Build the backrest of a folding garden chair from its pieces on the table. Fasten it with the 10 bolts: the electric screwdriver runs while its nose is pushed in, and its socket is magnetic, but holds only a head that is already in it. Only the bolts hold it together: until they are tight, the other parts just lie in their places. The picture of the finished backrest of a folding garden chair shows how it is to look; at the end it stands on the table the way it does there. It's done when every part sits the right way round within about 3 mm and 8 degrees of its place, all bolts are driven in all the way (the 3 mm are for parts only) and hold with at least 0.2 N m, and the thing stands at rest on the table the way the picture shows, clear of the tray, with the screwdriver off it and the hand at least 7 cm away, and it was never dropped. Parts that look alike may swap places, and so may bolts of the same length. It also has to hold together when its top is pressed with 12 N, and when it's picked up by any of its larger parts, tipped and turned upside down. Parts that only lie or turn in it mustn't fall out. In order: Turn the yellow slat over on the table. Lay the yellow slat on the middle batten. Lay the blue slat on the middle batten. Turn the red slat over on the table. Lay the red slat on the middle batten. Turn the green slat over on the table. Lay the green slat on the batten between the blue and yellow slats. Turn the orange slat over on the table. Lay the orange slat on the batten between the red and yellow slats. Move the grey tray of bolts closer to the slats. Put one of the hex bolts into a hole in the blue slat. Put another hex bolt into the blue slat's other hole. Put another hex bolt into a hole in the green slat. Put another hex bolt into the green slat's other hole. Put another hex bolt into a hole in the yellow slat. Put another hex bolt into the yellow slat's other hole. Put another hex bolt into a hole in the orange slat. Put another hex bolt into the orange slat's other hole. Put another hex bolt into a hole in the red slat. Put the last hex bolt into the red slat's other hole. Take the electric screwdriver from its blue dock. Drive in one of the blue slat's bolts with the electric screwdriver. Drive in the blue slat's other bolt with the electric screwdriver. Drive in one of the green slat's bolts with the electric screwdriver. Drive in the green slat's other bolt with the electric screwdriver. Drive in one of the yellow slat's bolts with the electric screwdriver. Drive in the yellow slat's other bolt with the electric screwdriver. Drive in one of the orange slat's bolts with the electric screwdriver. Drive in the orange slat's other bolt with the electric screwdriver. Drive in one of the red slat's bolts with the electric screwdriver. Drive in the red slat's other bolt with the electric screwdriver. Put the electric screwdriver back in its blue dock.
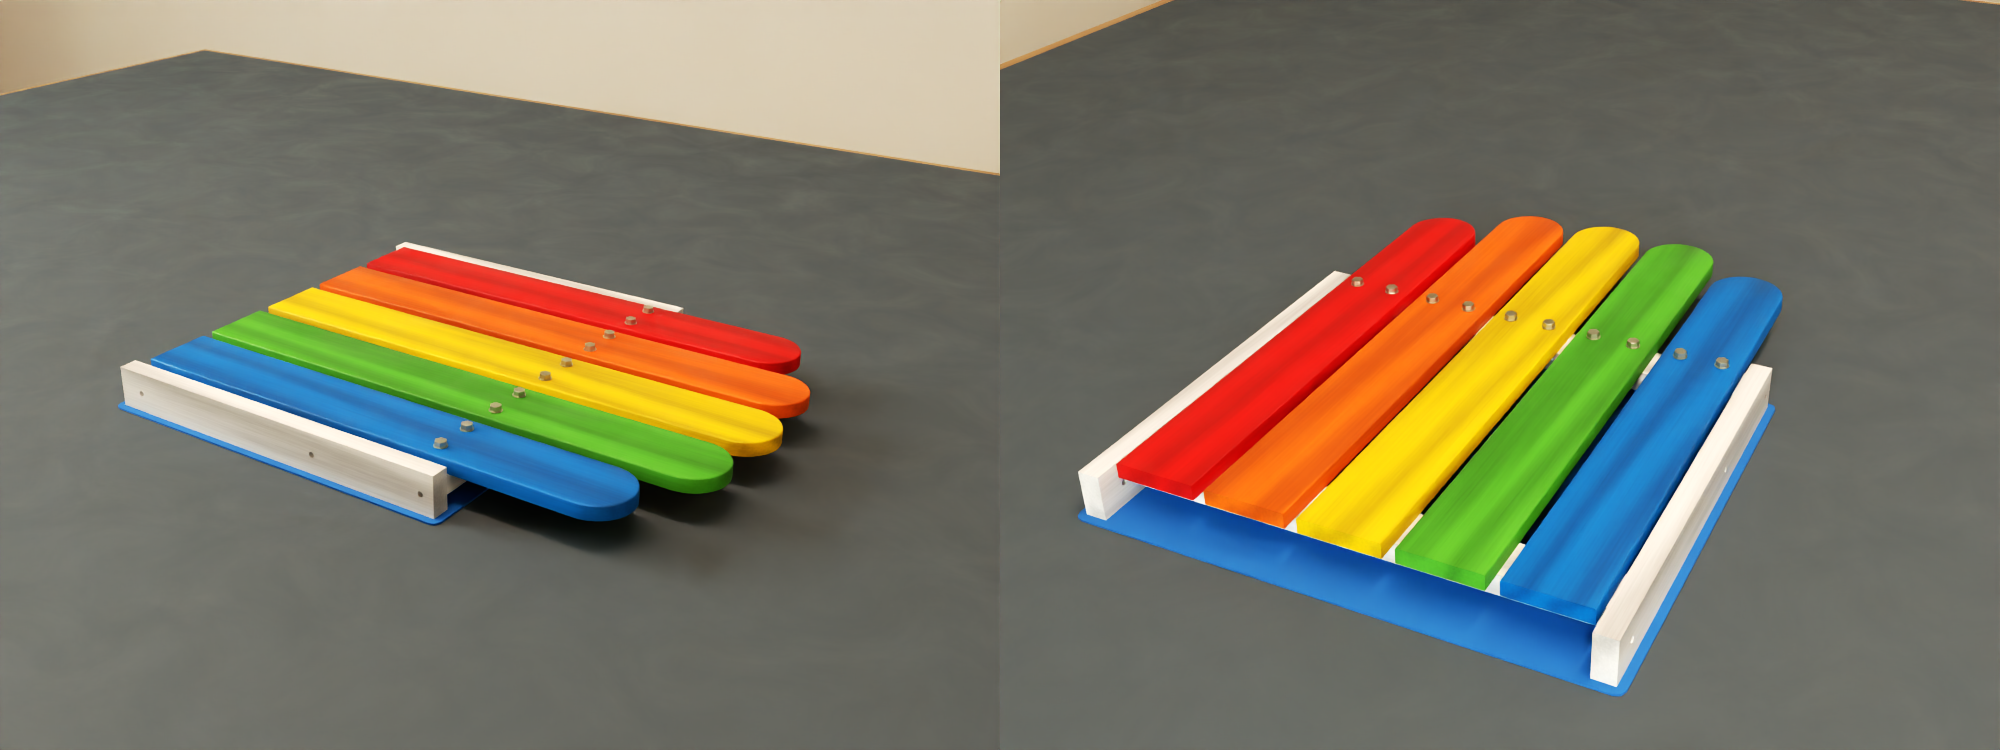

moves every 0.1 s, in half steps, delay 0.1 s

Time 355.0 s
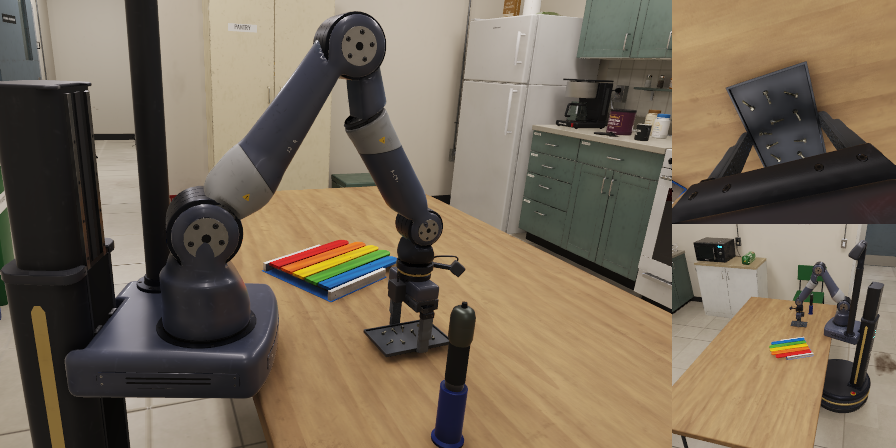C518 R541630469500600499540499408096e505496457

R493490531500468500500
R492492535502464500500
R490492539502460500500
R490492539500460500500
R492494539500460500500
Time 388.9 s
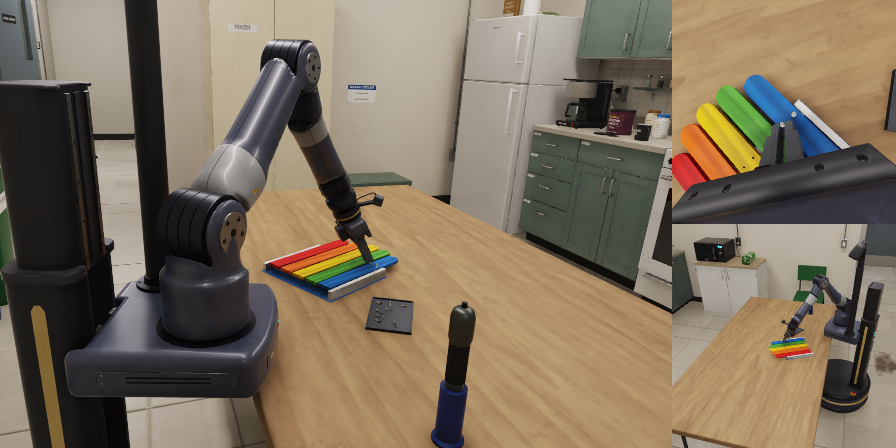C518 R527624555542590513529500404006e479505500

R498504498
R500504498
R500504498
hold
hold
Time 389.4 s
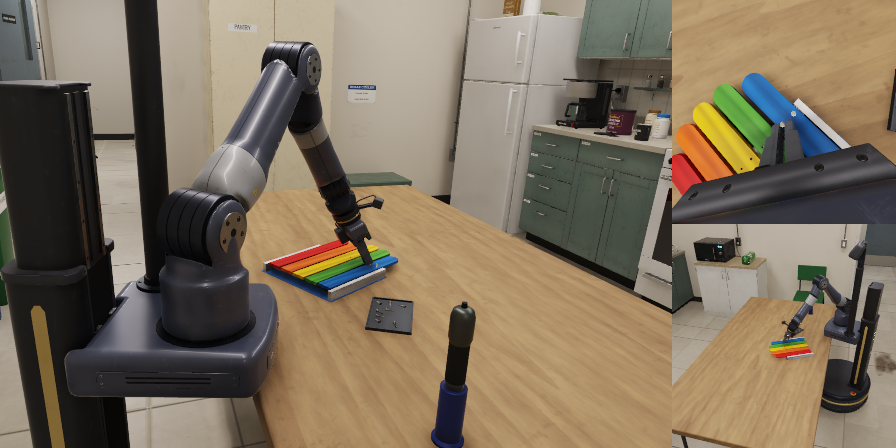C518 R527625555542590513529500404006e479506500

hold
hold
hold
hold
hold
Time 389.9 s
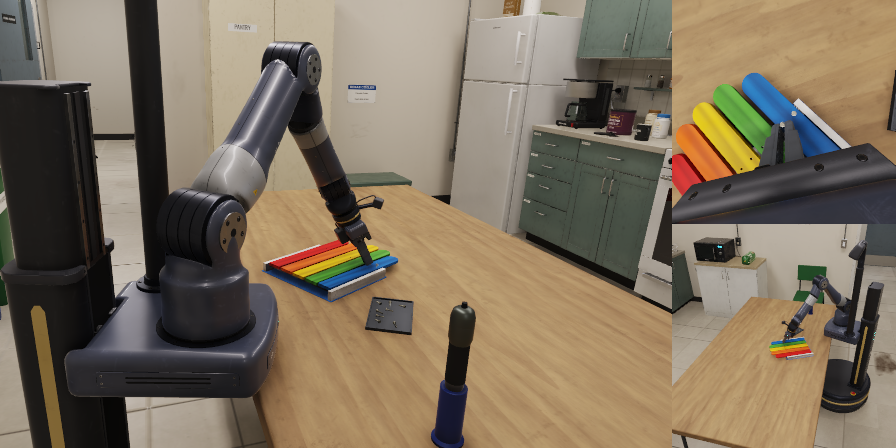C518 R527625555542590513529500404006e479506500

hold
hold
hold
hold
hold
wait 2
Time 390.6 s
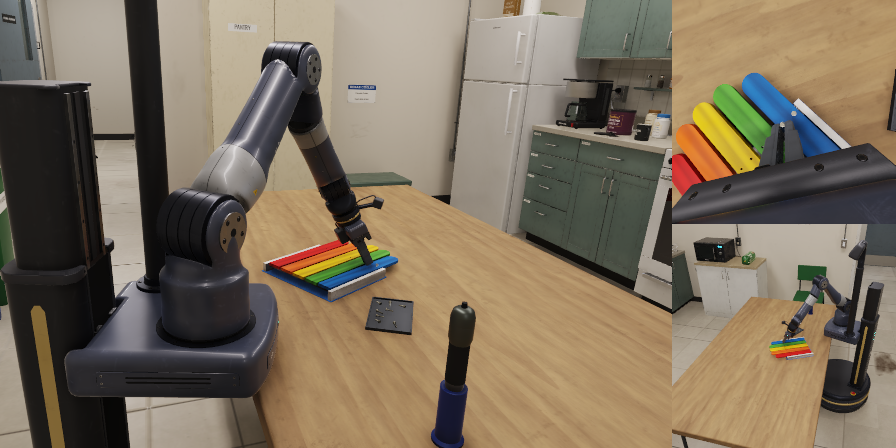C518 R527625555542590513529500404006e479506500

hold
hold
hold
hold
hold
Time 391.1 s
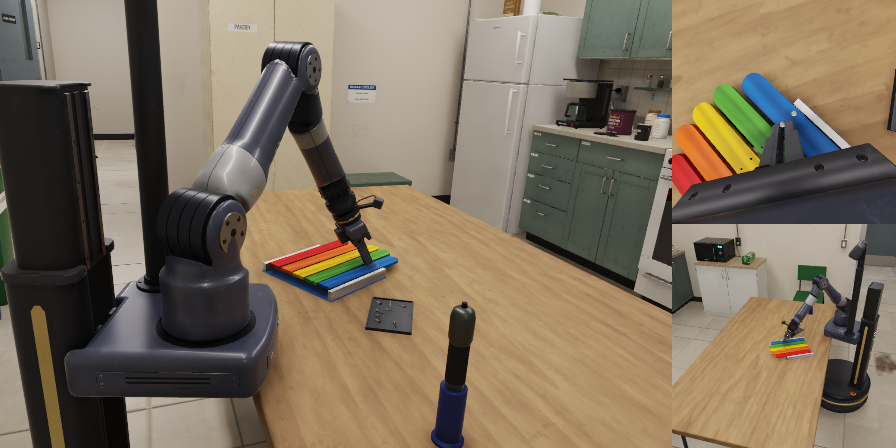C518 R527625555542590513529500404006e479506500

hold
hold
hold
hold
hold
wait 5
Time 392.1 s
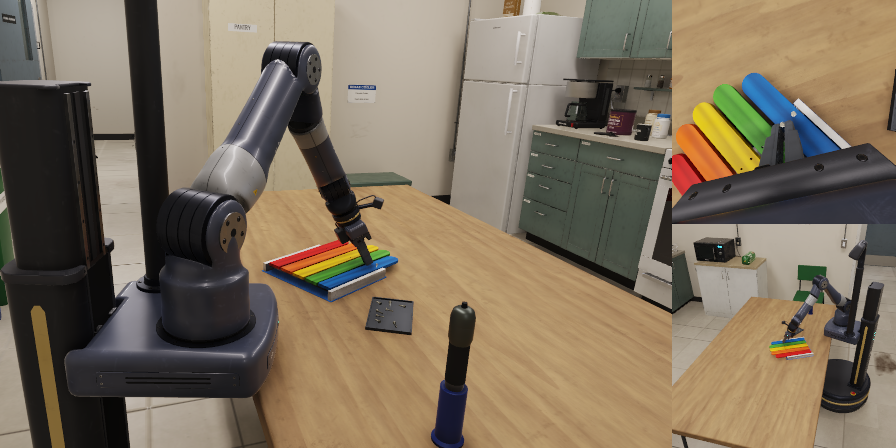C518 R527625555542590513529500404006e479506500

hold
hold
hold
hold
hold
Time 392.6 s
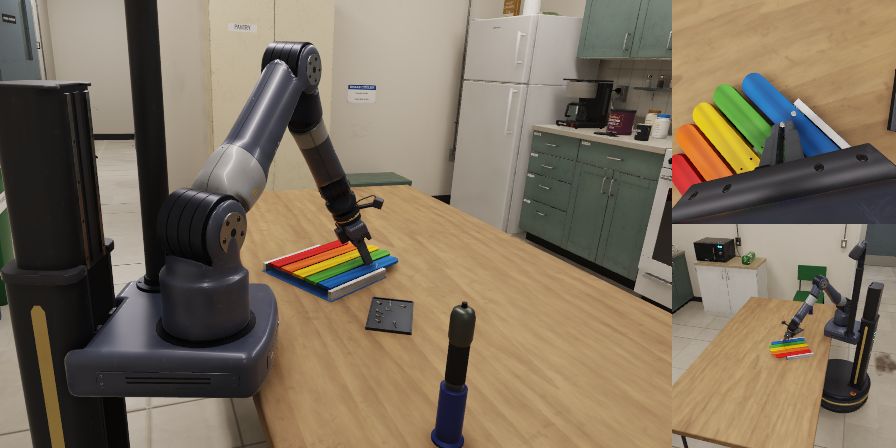C518 R527625555542590513529500404006e479506500

hold
hold
hold
hold
hold
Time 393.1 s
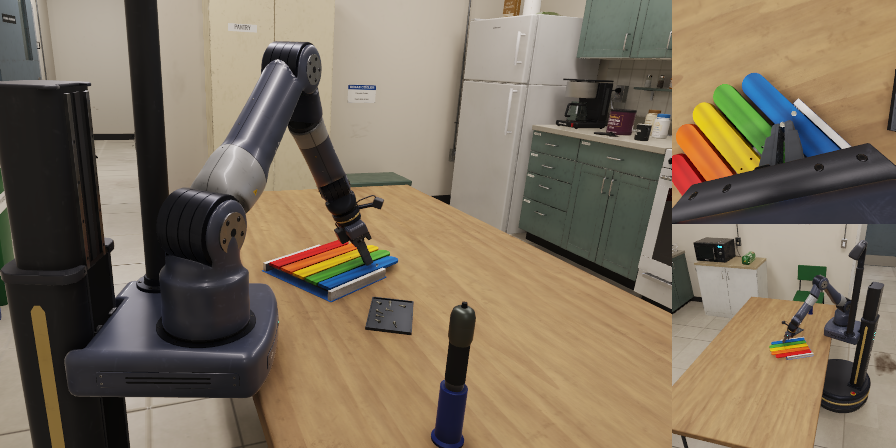C518 R527625555542590513529500404006e479506500

hold
hold
hold
hold
hold
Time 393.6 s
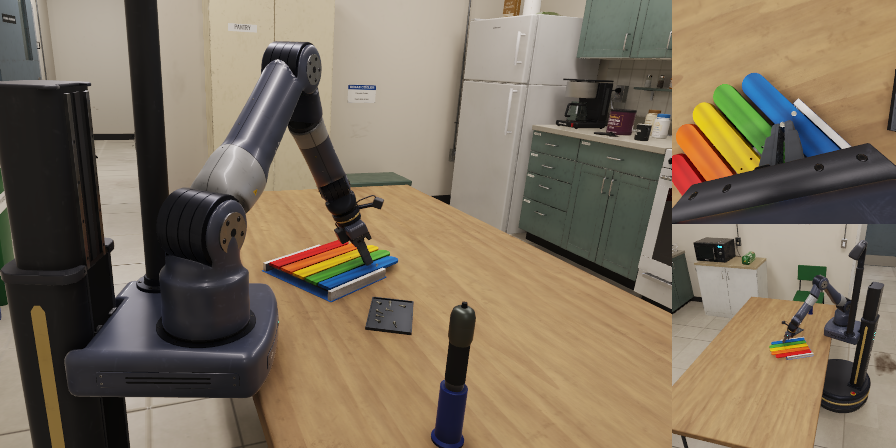C518 R527625555542590513529500404006e479506500

hold
hold
hold
hold
hold
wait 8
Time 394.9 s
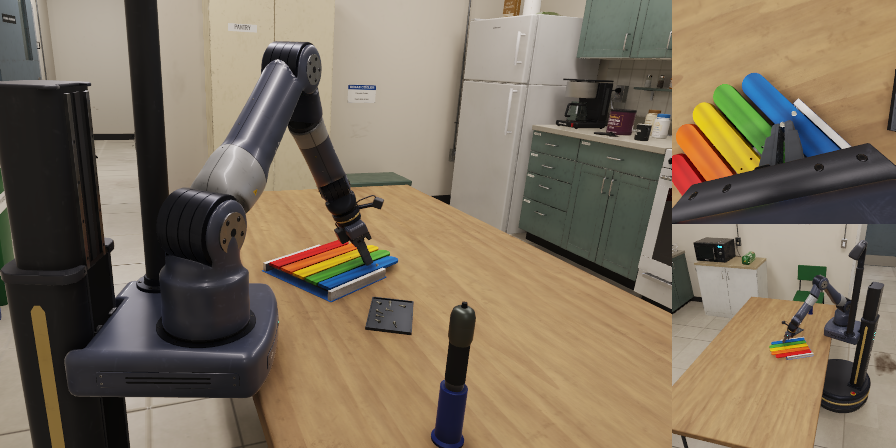C518 R527625555542590513529500404006e479506500

hold
hold
hold
hold
hold
hold
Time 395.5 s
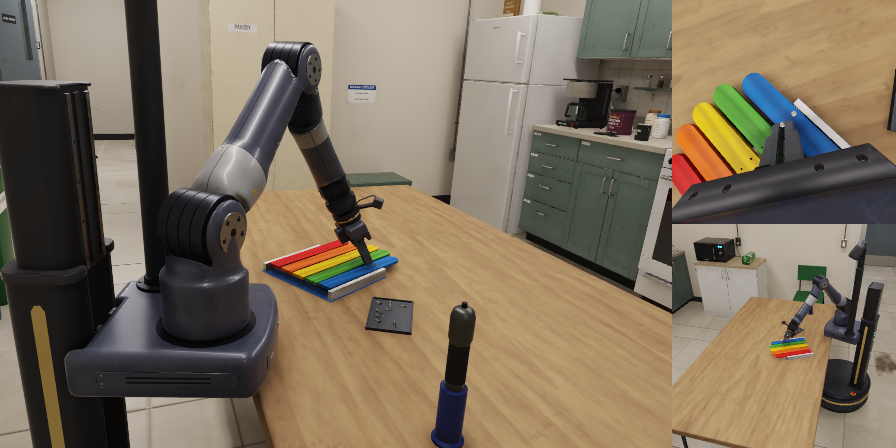C518 R527625555542590513529500404006e479506500

hold
hold
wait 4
R498500498
hold
hold
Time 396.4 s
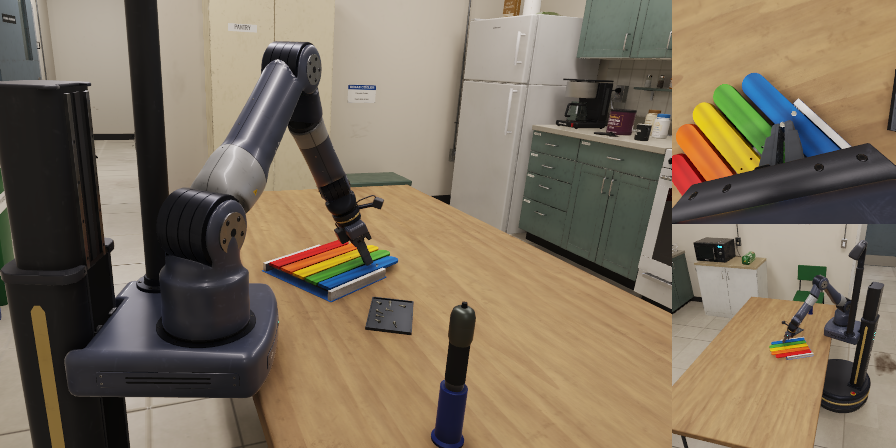C518 R527625555542590513529500404006e479506500

R500500498500500500514
R500500498500500500504
hold
R498498498
R498494498
